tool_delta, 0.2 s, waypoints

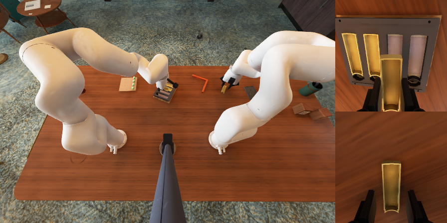R 445 735 557, 0 100 0, 90 0 -44, 38. L -34 685 512, 0 98 18, -40 16 -90, 22. Camera 786, 0 91 42, 100 0 0

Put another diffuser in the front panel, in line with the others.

R500500500 L512503533501501501491
